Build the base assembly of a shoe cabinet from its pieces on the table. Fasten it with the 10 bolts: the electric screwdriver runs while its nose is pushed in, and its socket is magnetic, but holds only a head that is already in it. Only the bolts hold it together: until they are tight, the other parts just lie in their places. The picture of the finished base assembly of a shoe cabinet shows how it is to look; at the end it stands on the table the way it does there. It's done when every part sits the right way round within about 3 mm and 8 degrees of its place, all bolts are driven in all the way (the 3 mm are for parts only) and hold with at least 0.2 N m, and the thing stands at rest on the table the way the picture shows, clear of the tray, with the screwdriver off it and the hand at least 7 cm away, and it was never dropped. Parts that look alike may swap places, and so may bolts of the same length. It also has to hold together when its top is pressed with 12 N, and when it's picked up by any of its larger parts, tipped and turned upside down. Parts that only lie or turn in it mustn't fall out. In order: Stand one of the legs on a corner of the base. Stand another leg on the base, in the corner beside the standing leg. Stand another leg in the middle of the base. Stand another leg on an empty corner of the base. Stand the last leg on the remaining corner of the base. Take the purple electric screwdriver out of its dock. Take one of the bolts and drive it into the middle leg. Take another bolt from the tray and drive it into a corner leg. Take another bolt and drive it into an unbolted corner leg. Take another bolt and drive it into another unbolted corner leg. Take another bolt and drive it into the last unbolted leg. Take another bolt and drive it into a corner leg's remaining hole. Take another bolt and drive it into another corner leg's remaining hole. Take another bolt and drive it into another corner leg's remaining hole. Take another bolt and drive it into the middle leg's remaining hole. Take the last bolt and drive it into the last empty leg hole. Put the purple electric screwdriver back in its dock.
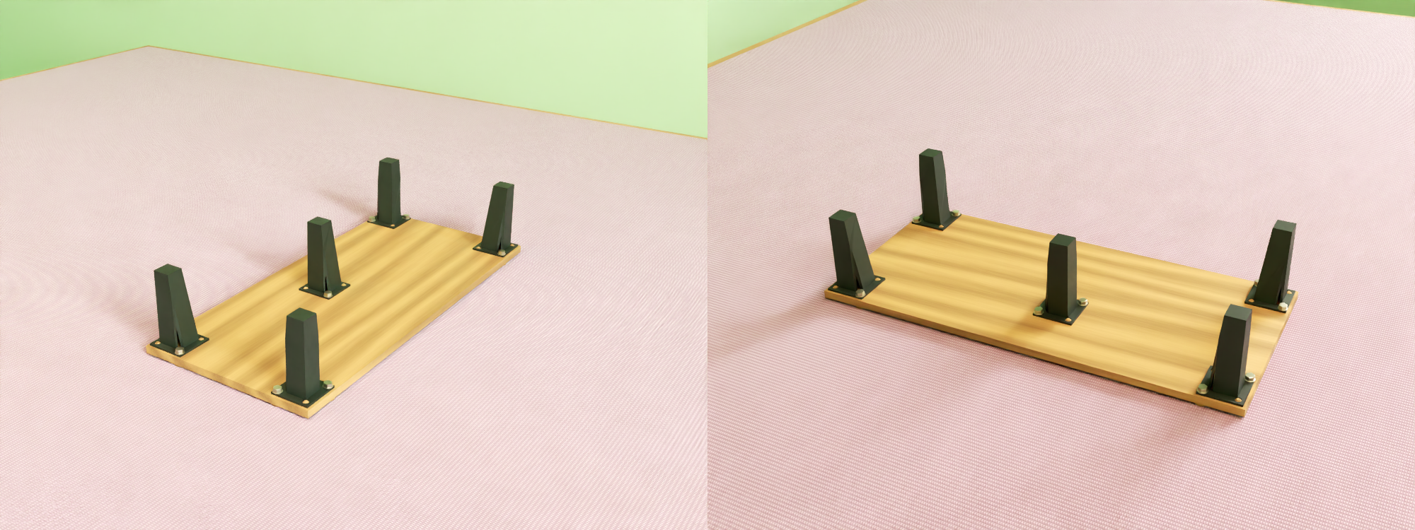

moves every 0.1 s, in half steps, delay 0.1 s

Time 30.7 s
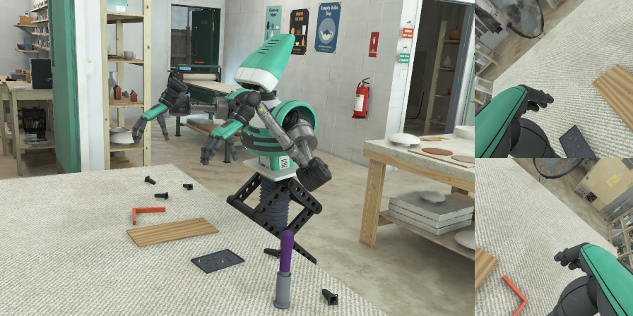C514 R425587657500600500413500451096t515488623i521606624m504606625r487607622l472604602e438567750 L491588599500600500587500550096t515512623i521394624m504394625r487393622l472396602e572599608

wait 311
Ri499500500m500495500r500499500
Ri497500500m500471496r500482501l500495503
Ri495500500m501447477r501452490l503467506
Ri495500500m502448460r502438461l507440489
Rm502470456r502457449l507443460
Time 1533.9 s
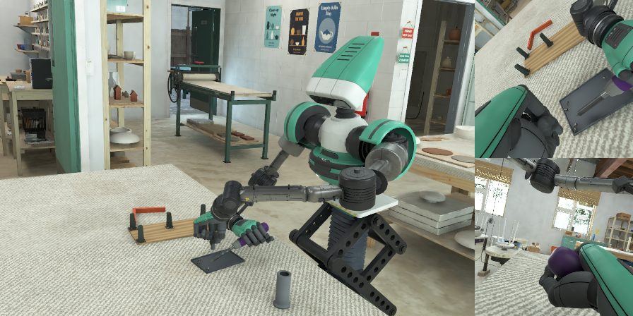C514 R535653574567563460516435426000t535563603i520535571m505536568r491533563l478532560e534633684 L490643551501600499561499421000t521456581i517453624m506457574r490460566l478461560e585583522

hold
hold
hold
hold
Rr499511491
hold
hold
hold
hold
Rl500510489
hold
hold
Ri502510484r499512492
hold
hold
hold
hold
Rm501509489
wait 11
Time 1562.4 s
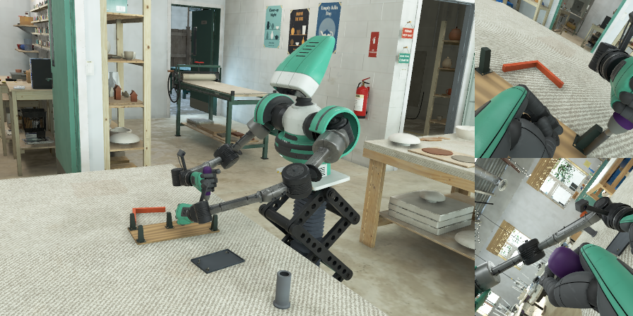C514 R494620653599488498497494400000t535563603i520535571m505536568r491533563l478532560e494623747 L467653637525550583596499472000t521456581i517453624m506457574r490460566l478461560e557604600

R498510490506500500500
R498512490506500500500
R498514490506500500500m500510490
hold
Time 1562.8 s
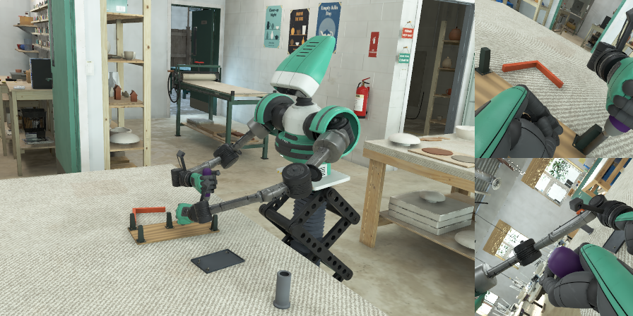C514 R494620652599487498497497400000t535563603i520535571m506536568r491533563l478532560e494623746 L468653637525550583596499472000t521456581i517453624m506457574r490460566l478461560e557604600

hold
R496510498
R496512498r498511492
Rm501509489l500510488
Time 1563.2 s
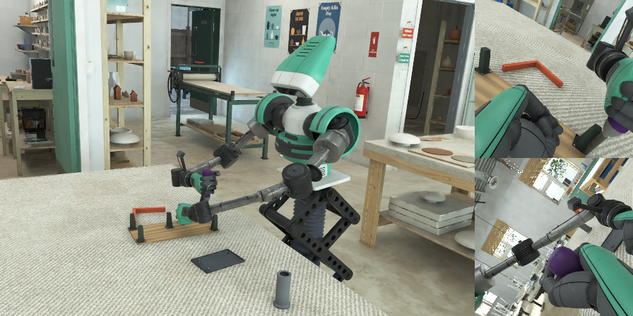C514 R494621651599488497497499400000t535563603i520535571m505537569r491533563l478532560e494623746 L468653637525550583596499472000t521456581i517453624m506457574r490460566l478461560e557604600

R496514500
hold
hold
R494514500
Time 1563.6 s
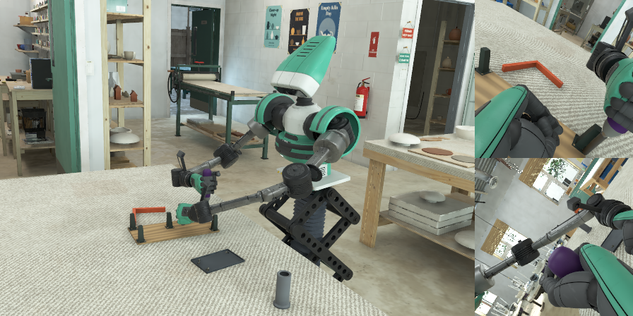C514 R494621651599488497497499400000t536563603i520535571m506536568r490533563l478531560e494623746 L468653637525550583596499472000t521456581i517453624m506457574r490460566l478461560e557604600

hold
R494516498
hold
R494518498l500511489
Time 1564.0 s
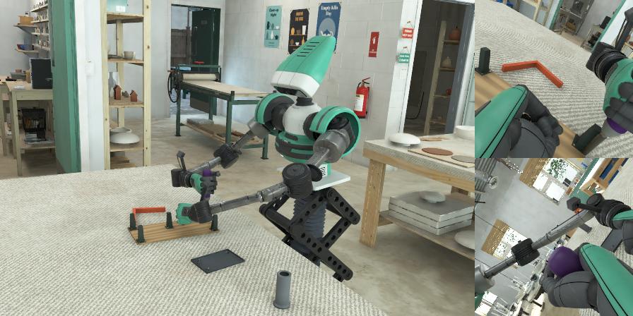C514 R494621651599488497497499400000t536563603i520535571m506536568r491533563l478531560e494623745 L468653637525550583596499472000t521456581i517453624m506457574r490460566l478461560e557604600

hold
R492518498
R492518498
hold
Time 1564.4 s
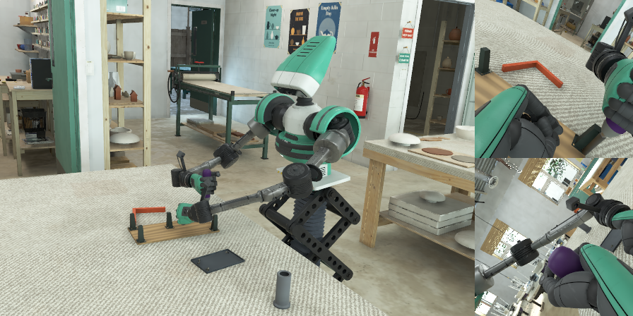C514 R494621651599488497497499400000t536563603i520535571m506536568r491533563l478532560e494623745 L468653637525550583596499472000t521456581i517453624m506457574r490460566l478461560e557604600

Rm500509488
hold
Rr499512492
hold
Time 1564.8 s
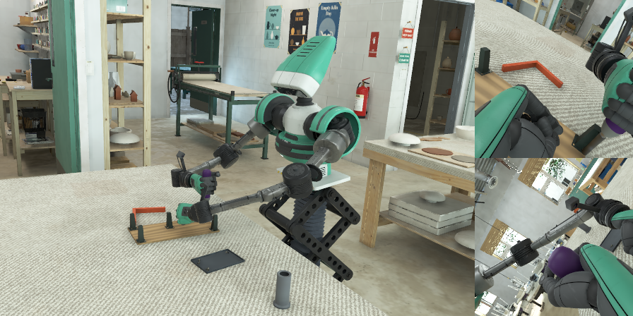C514 R494621651599488497497499400000t536563603i520535571m505536568r491533563l478532560e494623745 L468653637525550583596499472000t521456581i517453624m506457574r490460566l478461560e557604600

hold
hold
Ri501510484
Rl499510489
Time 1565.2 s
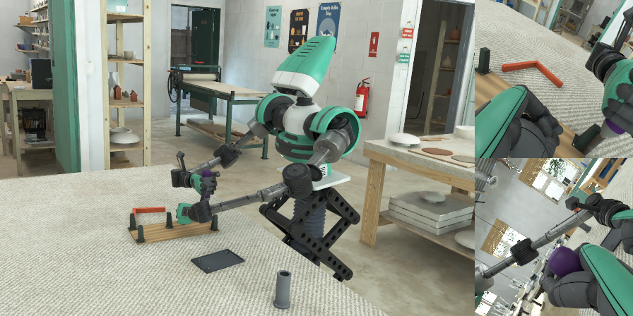C514 R494621651599488497497499400000t536563603i520535571m505536568r491533563l478532560e494623745 L468653637525550583596499472000t521456581i517453624m506457574r490460566l478461560e557604600

hold
hold
Rm500509489
R494510502
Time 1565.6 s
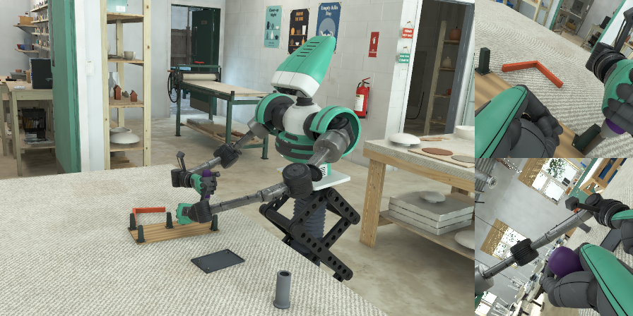C514 R494621651599488497497499400000t536563603i520535571m505536568r491533563l478531560e494623745 L468653637525550583596499472000t521456581i517453624m506457574r490460566l478461560e557604600

R496504504
R496500504
R498498502
R498500502
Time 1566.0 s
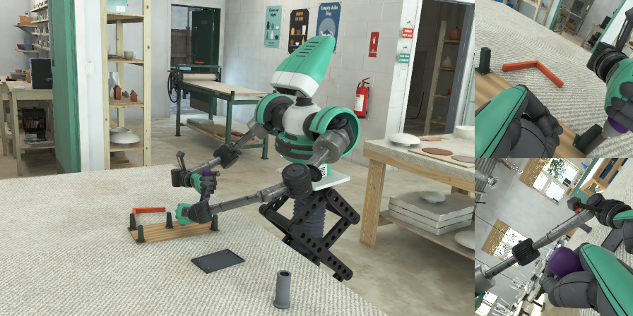C514 R494621651599487497497498400000t535563603i519535571m505536568r491533563l478532560e494623746 L467653637525550583596499472000t521456581i517453624m506457574r490460566l478461560e557604599

Rl500510490
Rr499511492l501509490
hold
Rm501509489
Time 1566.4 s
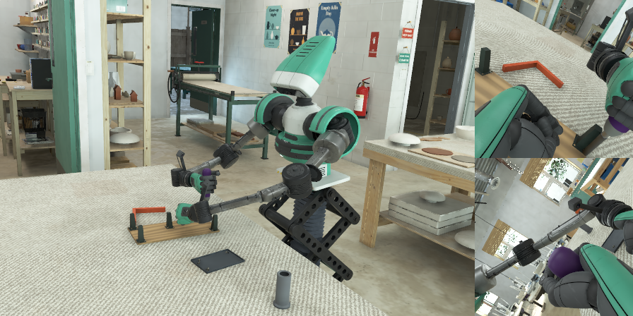C514 R493620652599487497497498400000t535563603i519535571m505536568r491533563l478532560e494623746 L467653637525550583596499472000t521456581i517453624m506457574r490460566l478461560e557604599

hold
hold
hold
hold
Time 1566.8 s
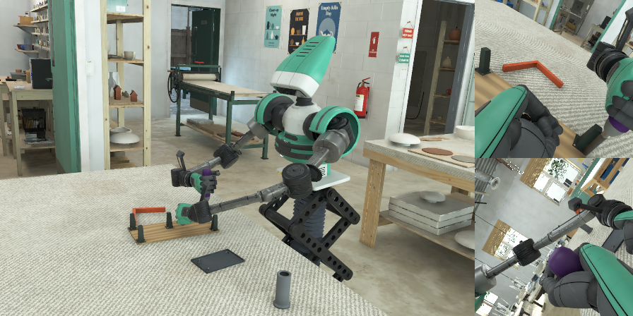C514 R493620652599487497497498400000t535563603i519535571m505536568r491533563l478532560e494623746 L468653637525550583596499472000t521456581i517453624m506457574r490460566l478461560e557604599

hold
R500502500l500509490
hold
hold
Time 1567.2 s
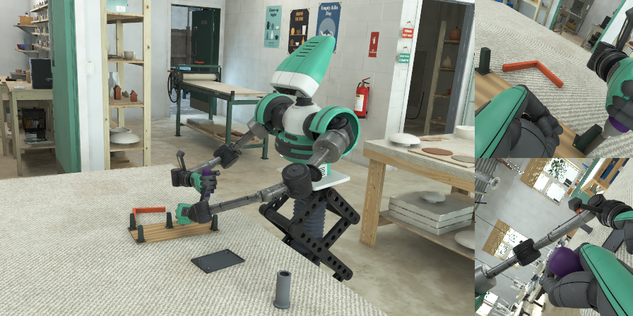C514 R494620652599487497497498400000t535563603i519535571m505536568r491533563l478532560e494623746 L467653637525550583596499472000t521456581i517453624m506457574r490460566l478461560e557604600

Ri502510484r498511492
hold
R504506500502500504500
R514508498502500510500
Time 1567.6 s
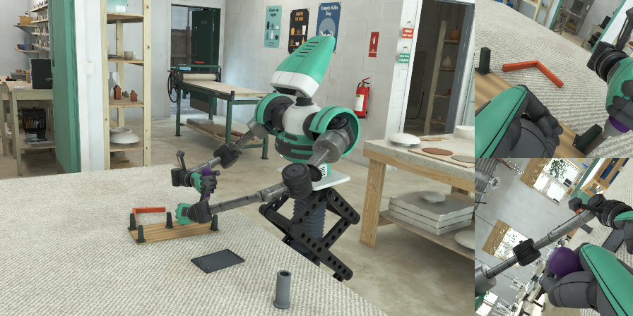C514 R494621651599488497497498400000t535563603i520535571m505536568r490533563l478532560e494623746 L467653637525550583596499472000t521456581i517453624m506457574r490460566l478461560e557604599

R524512495503500516500
R530512495505500520500
R530514491509500520500
R526514485511500520500r499511492
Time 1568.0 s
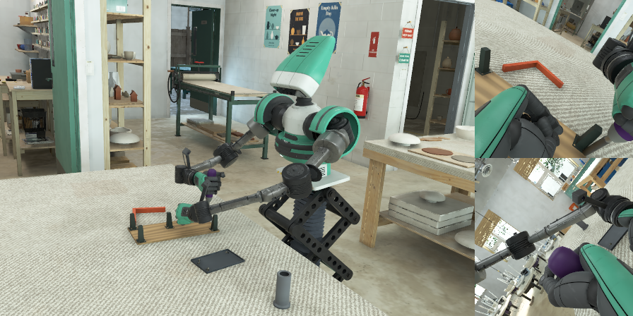C514 R499623650600501498498501400000t535563603i520535571m505536568r490533563l478532560e493622748 L467653637525550583596499472000t521456581i517453624m506457574r490460566l478461560e557604599

R523516483513500518500l500508489
R521516481513500518500
R521516481513500518500e486486498
R519512483513500516500
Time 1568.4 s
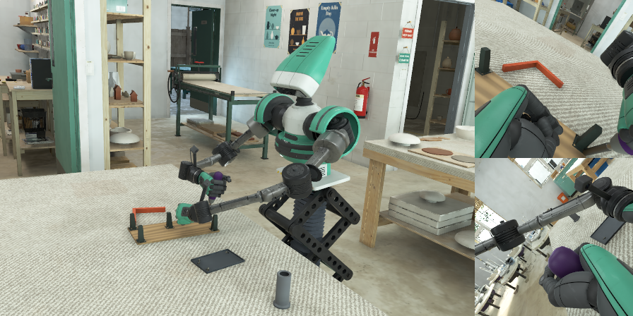C514 R504626647599512498497509400000t535563603i520535571m505536568r491532563l478531560e492621748 L468653637525550583596499472000t521456581i517453624m506457574r490460566l478461560e557604600

R512498490
R502478496500500500500
R490456506492502490500
R480446515485500484500l500509490
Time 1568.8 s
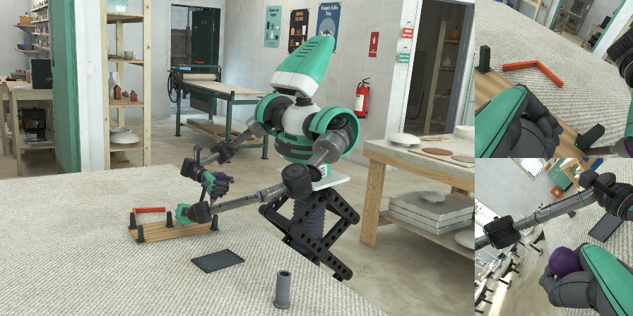C514 R505623645599514498497511401000t535563603i520535571m505536568r491532563l478531560e490619748 L467653637525550583596499472000t521456581i517453624m506457574r490460566l478461560e557604599

R477442521483500481500
R475440521483500479500
R475442521483500479500
R475444519483498479500
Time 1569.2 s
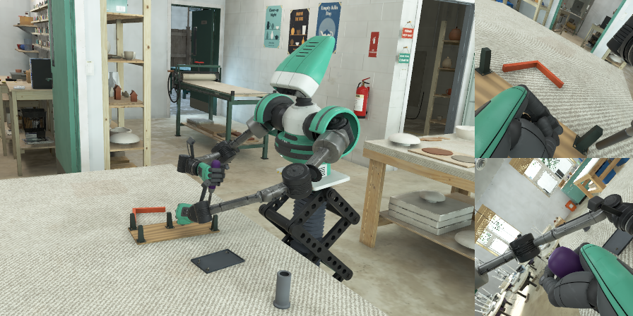C514 R500612649600500497497501400000t535563603i520535571m505536568r491533563l478531560e491620749 L467653637525550583596499472000t521456581i517453624m506457574r490460566l478461560e557604599

R479452517485498482500
R484462513490500486500r499512492e500498500
R492478506
hold
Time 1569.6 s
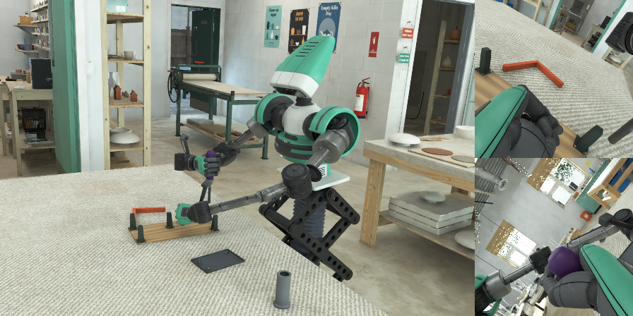C514 R496602652599488498497492400000t535563603i520535571m505536568r491533563l478531560e492621749 L467653637525550583596499472000t521456581i517453624m506457574r490460566l478461560e557603600

Rl501509490
hold
hold
hold
hold
hold
hold
hold
Rl500509490
hold
hold
hold
hold
hold
hold
hold
hold
hold
hold
hold
hold
hold
hold
Rm501509489
hold
hold
hold
hold
hold
hold
hold
hold
hold
hold
hold
hold
hold
Ri502510483
hold
hold
hold
hold
hold
hold
hold
hold
hold
hold
hold
hold
hold
hold
hold
hold
hold
hold
hold
hold
hold
hold
hold
hold
hold
hold
Ri501510484
hold
hold
hold
hold
hold
Ri502510484l499508490
hold
hold
Rl500509490
Rl500508490
hold
Rl501508490
hold
hold
hold
hold
Rl500510489
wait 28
Rl500511489
hold
hold
hold
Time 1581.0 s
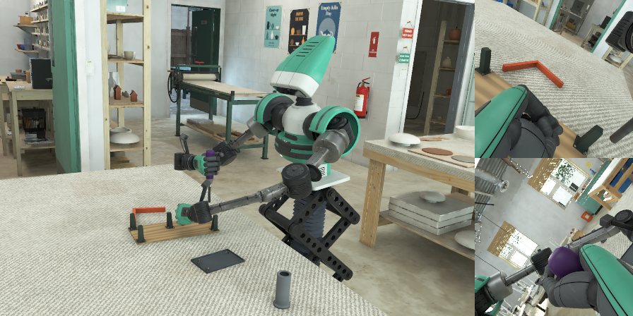C514 R496602652599488498497492400000t535563603i520535571m505536568r491533563l478532560e492621749 L467653637525550583596499472000t521456581i517453624m506457574r490460566l478461560e557604600

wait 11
Rl500510489
hold
hold
hold
hold
hold
hold
hold
hold
hold
Ri502510483
hold
hold
hold
hold
R502496502l499510489 L500498500498500500500
R502490504498498504500 L500496496494504502500
R506488508496496510500 L500492492486510504500
R519500517493492524500 L498488486474516509500
R531516527489488538500 L493484480466522513500
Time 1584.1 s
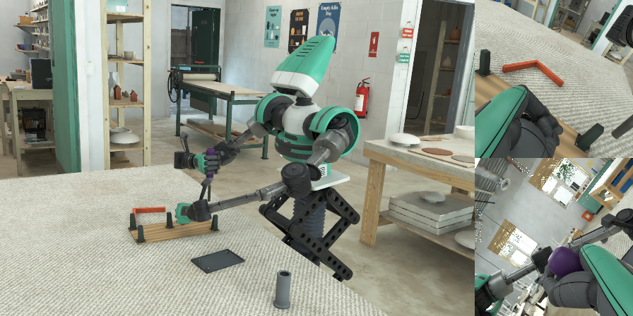C514 R497601653600490499499491400000t535563603i520535571m505536568r491533563l478532560e491620749 L467653636527554580595499469000t521456581i517453624m506457574r490460566l478461560e556602599

R539524533488486546500 L493482478460526515500
R541528535484486549500i502510484 L495480478461526519500
R543530535480486549500 L497480478461526521500
R545534533480484547500l500510489e497492528 L499480478461528523500
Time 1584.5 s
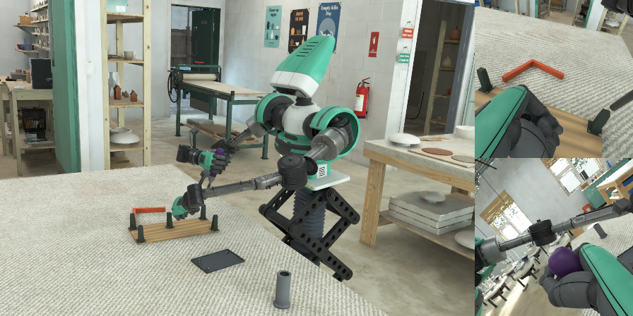C514 R505608660597524509513483402000t535563603i520535571m505536568r491533563l478532560e490618754 L466650630531578554587500451000t521456581i517453624m506457574r490460566l478461560e553593598

R545532533478484547500 L497478478463528523500
R541530533473484545500 L497480476465526525500
R541530535471484543500m501509488 L499482476465526527500e513470480
R543530535471486541500 L501484478467528529500
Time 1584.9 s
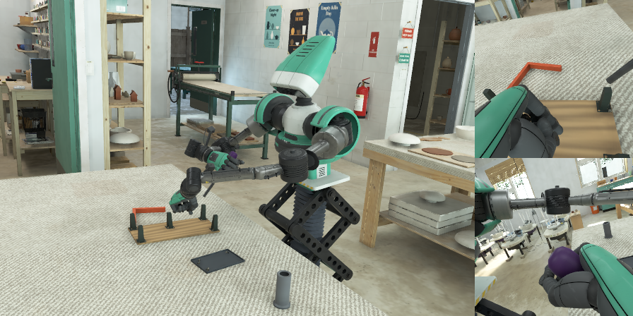C514 R513615666585552512529474408000t535563603i520535571m505536568r491533563l478532560e490618759 L465647625525592530578499437000t521456581i517453624m506457574r490460566l478461560e553589596

R543528535469486539500 L501484480469526531500
R541526533469486535500 L499484482473524529500
R531520525477490527500 L500488486481518523500
R519514517485494517500 L500494492488512514500
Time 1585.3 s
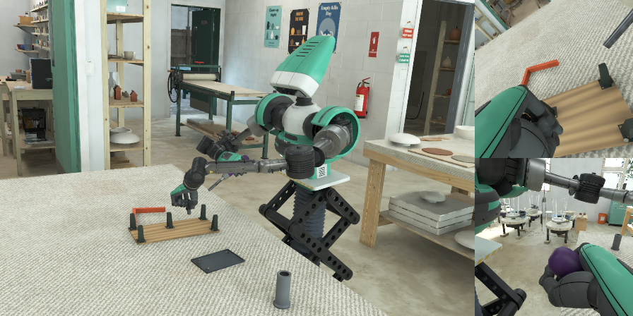C514 R521623673566575506546466418000t535563603i520535571m505536568r491533563l478532560e494618767 L464644620507600505565499424000t521456581i517453624m506457574r490460566l478461560e557584591

R508506508492496508500
R502500502
L500498500500500500500
hold
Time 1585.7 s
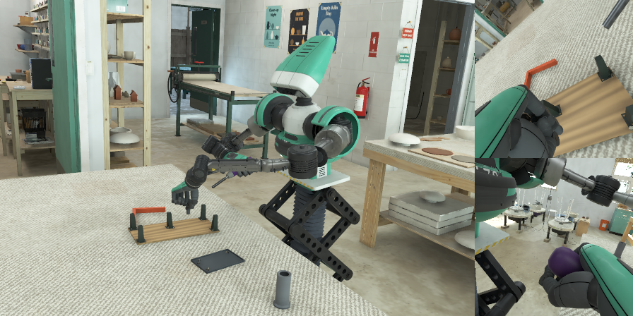C514 R523625675560580503551464422000t535563603i520535571m505536568r491533563l478532560e495618770 L464643618501600499561499421000t521456581i517453624m506457574r490460566l478461560e559584590

hold
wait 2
Rm501509489
Rl501511489 B501505500
B502514500
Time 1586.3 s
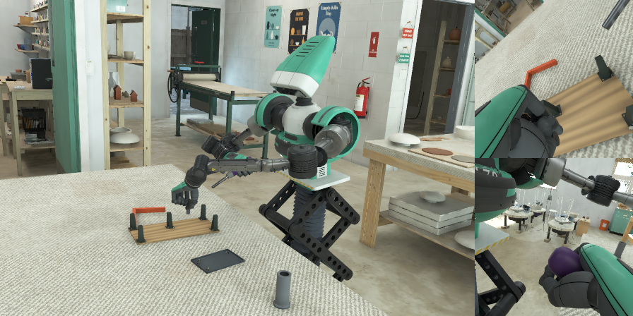C514 R523625675560580503551464422000t535563603i520535571m505536568r491533563l478532560e495618769 L464643618501600499561499421000t521456581i517453624m506457574r490460566l478461560e559584590

B504526499
B505538499
B506549500
Rl499510489 B507556500
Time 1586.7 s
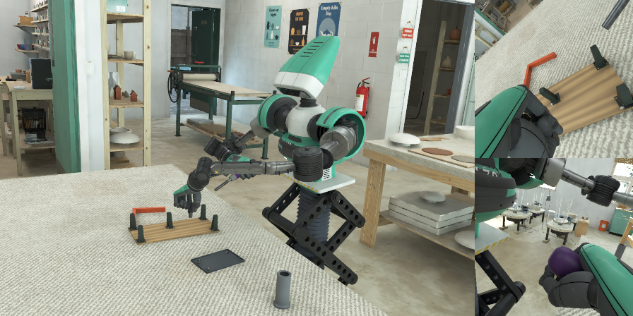C514 R527625664560580502551464422000t535563603i520535571m506536568r491533563l479532560e499618761 L468643607501600499561499420000t521456581i517453624m506457574r490460566l478461560e562584581

B509562499
B510566499
B510568499
L502500498 B509566499
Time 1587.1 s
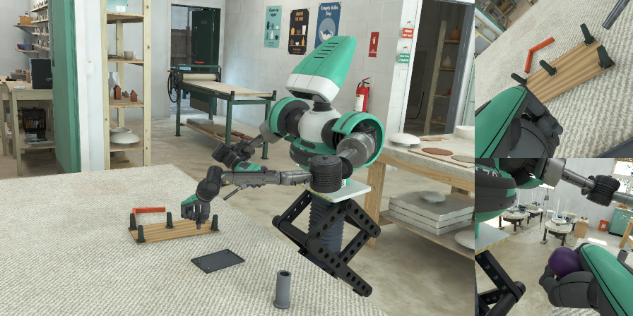C514 R538625636560580502551464422000t535563603i520535571m506536568r491533563l478532560e510618731 L479643579501600499560499420000t521456581i517453624m506457574r490460566l478461560e573584551

B508563499
B508557499
B507549499
B505539499
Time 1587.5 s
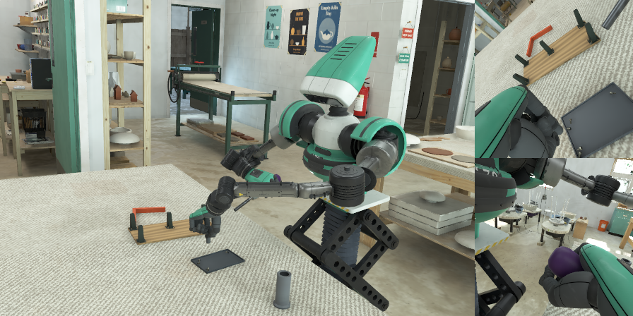C514 R546625615560580503551464421000t535563603i520535571m506536568r491533563l478532560e518618713 L487643559500600500560499420000t521456581i517453624m506457574r490460566l478461560e580584533

B504528500
B502516500
hold
hold
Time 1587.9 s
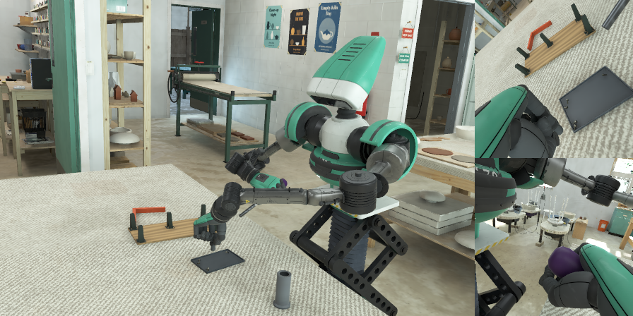C514 R550625605560580503551464421000t535563603i520535571m506536568r491533563l478532560e522618701 L491643549501600500560499420000t521456581i517453624m506457574r490460566l478461560e585584521

hold
hold
hold
hold
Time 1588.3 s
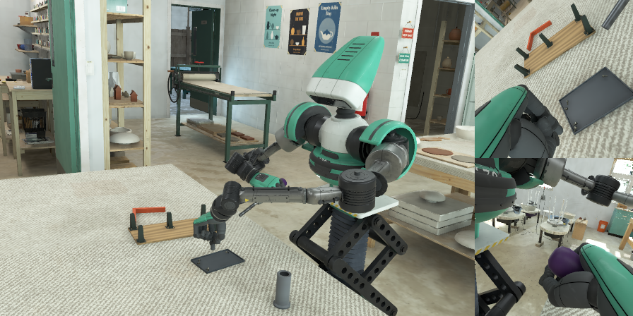C514 R550625606560580502550464421000t535563603i520535571m506536568r491533563l478532560e522618701 L490643550501600499560499420000t521456581i517453624m506457574r490460566l478461560e585584521

hold
hold
hold
hold
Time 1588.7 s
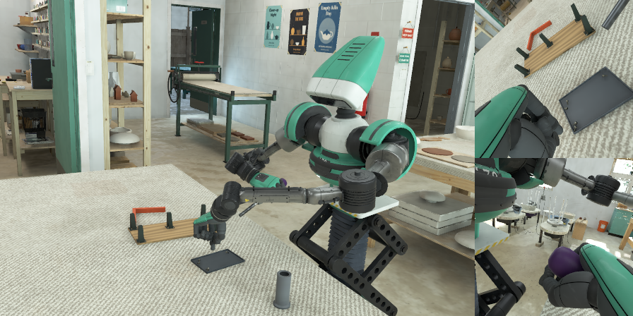C514 R550625606560580502550464421000t535563603i520535571m506536568r491533563l478532560e522618701 L490643550501600499560499420000t521456581i517453624m506457574r490460566l478461560e585584521

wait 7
Ri501510483
hold
hold
hold
hold
hold
R500508502
R500520504
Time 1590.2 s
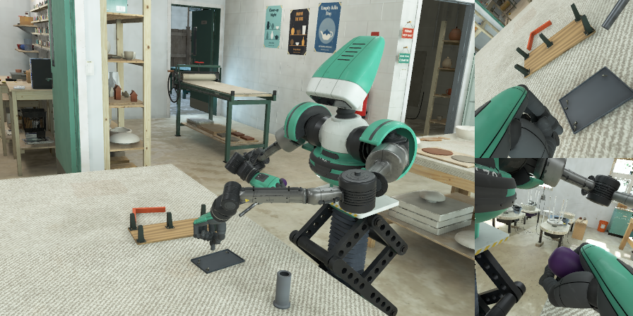C514 R550625606560580502550464422000t535563603i519535571m506536568r491533563l478532560e522618701 L490643550501600499560499420000t521456581i517453624m506457574r490460566l478461560e585584521

R498542504
R496564506
R494580506i502510484
R492588508
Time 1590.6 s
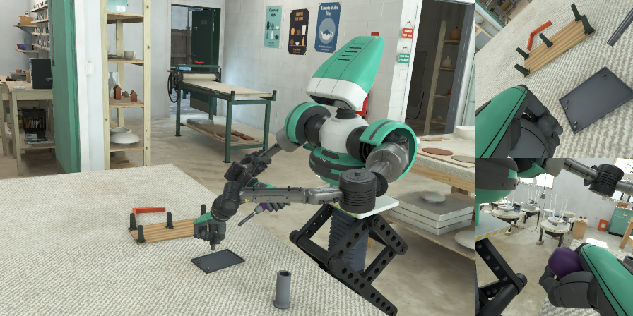C514 R549638607561580502550464421000t535563603i519535571m506536568r491533563l478532560e526621703 L490643550501600499560499420000t521456581i517453624m506457574r490460566l478461560e585584521

R496586508498498502500
R500580506
R500560502
R498540500
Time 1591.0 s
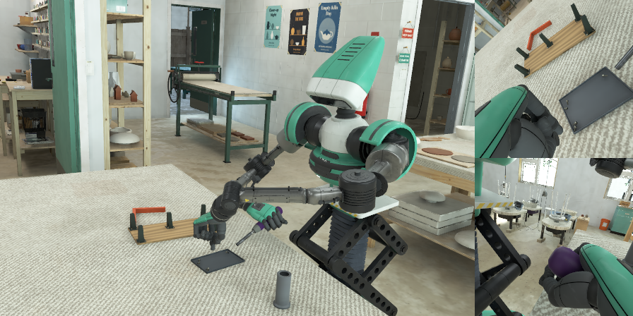C514 R549655609561579502551463422000t535563603i520535571m506536568r491533563l478532560e530624703 L490643550501600499560499420000t521456581i517453624m506457574r490460566l478461560e585584521

R498518500
hold
R500498500
Rm500509489
hold
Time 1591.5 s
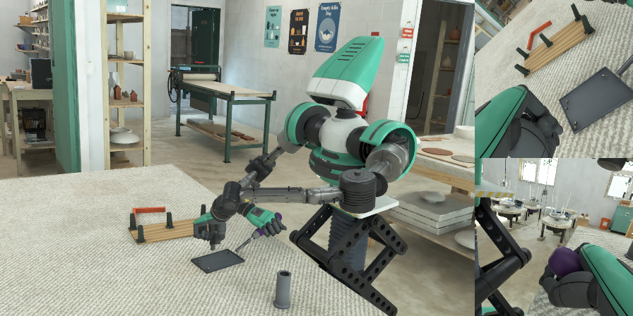C514 R548658608560580502551464422000t535563603i520535571m505536568r491533563l478532560e531625703 L490643550501600499560499420000t521456581i517453624m506457574r490460566l478461560e585584521

hold
hold
Rm501509489
hold
hold
hold
hold
hold
hold
hold
Rr498511492
hold
hold
hold
hold
hold
hold
Rr499511492
hold
hold
hold
hold
hold
hold
Rr499512492
hold
hold
hold
hold
hold
Rm502509489
hold
hold
Rm501509489
hold
hold
hold
hold
hold
hold
hold
hold
hold
hold
hold
hold
hold
Rm500509489
hold
hold
hold
hold
hold
Rm501509489
hold
hold
hold
hold
hold
hold
hold
hold
hold
hold
hold
hold
hold
hold
hold
hold
Rr499511492
hold
hold
hold
hold
hold
hold
Rm502509489
hold
hold
hold
hold
Rm501509489
hold
hold
hold
hold
hold
hold
hold
hold
hold
Rm500509489
hold
hold
hold
hold
hold
hold
hold
Rm501509489
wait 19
Rm502509489
hold
hold
hold
hold
hold
hold
Rm501509488
hold
hold
hold
hold
hold
hold
Rr499512493
hold
Rm500509489
hold
hold
Rr498511492
Rl500510488
hold
hold
Rm501509489
hold
hold
hold
hold
Rr499512492l500510489
hold
hold
hold
hold
hold
hold
hold
hold
hold
hold
hold
Rm502509489
hold
hold
Rr499511492
hold
hold
hold
Rm501509489l500511490
hold
hold
hold
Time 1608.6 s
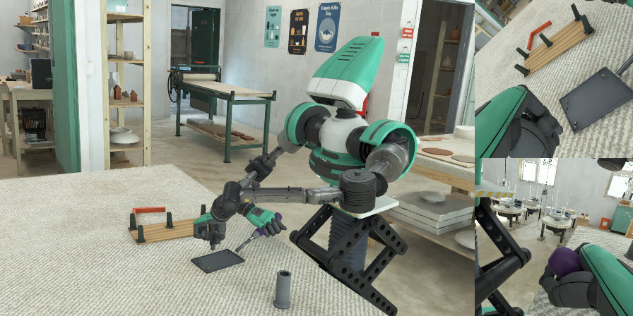C514 R548657608560580502551464422000t535563603i520535571m505536568r491533563l478532560e531625703 L490643550501600499560499420000t521456581i517453624m506457574r490460566l478461560e585584521

Rl499510489
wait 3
Rm500509488
L500500502
L496508504
L490522508
L480542515500498500500
L475556519
